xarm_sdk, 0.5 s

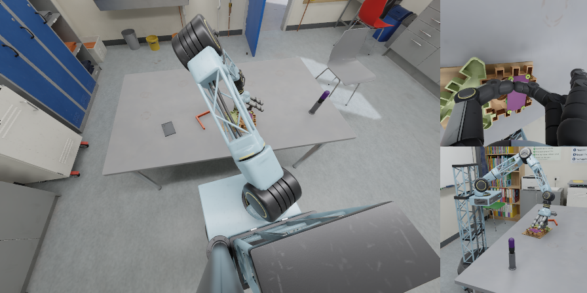R 682 -194 59, -14 -34 -93, -32 -88 36, 0, tips 0 -12 158, 30 115 165, 0 9 160, -30 115 164. Base. Camera 3 186 883, 47 -13 -88, -26 -96 0
arm.set_servo_cartesian([681.6, -194.1, 59.2, 158.6, 0.7, -20.1])
arm.set_gripper_position(0)
arm.move_thumb(0.0, -11.9, 157.9)
arm.move_index(30.3, 115.2, 164.7)
arm.move_middle(0.0, 9.2, 160.0)
arm.move_ring(-30.3, 114.8, 164.5)
base.move(0.0, 0.0, 0.0)

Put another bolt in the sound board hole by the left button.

arm.set_servo_cartesian([680.6, -194.6, 58.0, 158.6, 0.7, -20.1])
arm.move_thumb(0.0, -10.8, 157.5)
arm.move_index(30.3, 115.1, 164.8)
arm.move_middle(0.0, 7.1, 158.9)
arm.move_ring(-30.3, 114.6, 164.7)
